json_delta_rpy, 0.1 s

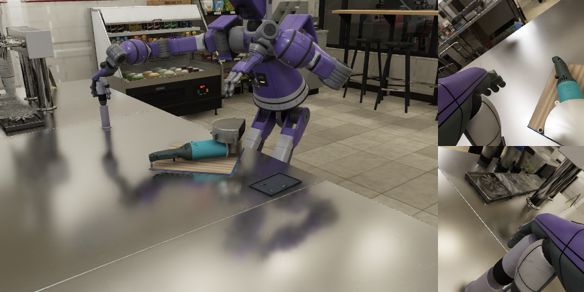R 538 -556 158, 0 -3 -100, 12 -99 3, 70, tips 15 5 125, 24 89 125, 7 89 126, -10 40 66. L 510 230 261, -1 0 -100, -98 18 1, 96, tips 14 28 114, 21 -121 114, 4 -123 115, -13 -123 112. Base. Camera 1616 1043 572, -72 -60 -34, -63 77 -2

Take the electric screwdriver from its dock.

{"right": {"position": {"x": -0.2, "y": -0.1, "z": -1.8}}}
